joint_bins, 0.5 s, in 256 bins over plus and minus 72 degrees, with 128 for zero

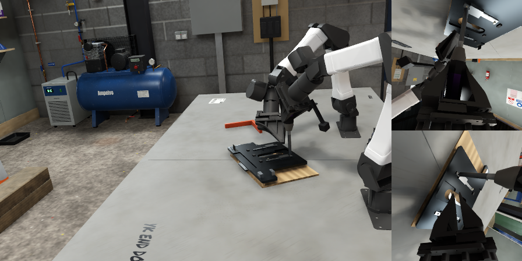R joints 28 10 121 23 53 44, 308 -25 62, 3 70 -72, 12 71 69, 11. L joints 50 -16 124 22 90 0, 288 23 154, 49 -60 -63, 78 63 0, 31. Camera 276 1222 540, 25 -91 -32, -97 -23 -10

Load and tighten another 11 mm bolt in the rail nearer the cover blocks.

128 128 128 128 128 128 38 128 129 128 127 128 128 70
